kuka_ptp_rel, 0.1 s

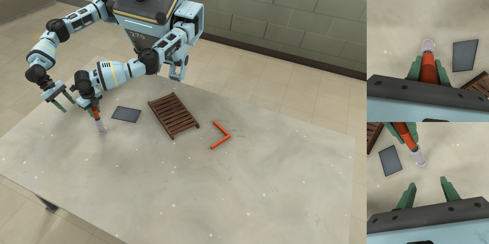R joints 109 28 -94 54 127 -68 107, 651 -145 164, 0 61 -79, 100 0 0, 56. L joints 108 -5 -84 41 -99 89 -55, 621 -4 153, 1 0 -100, -98 18 0, 29. Torso joints 428. Base. Camera 1222 778 1118, -58 -28 -76, -43 90 0

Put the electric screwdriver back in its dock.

L: PTP_REL {A1 -0.05, A2 -0.04, A3 -0.03, A4 -0.06, A5 -0.02, A6 -0.07, A7 -0.02}
L: GRIP(0.2)
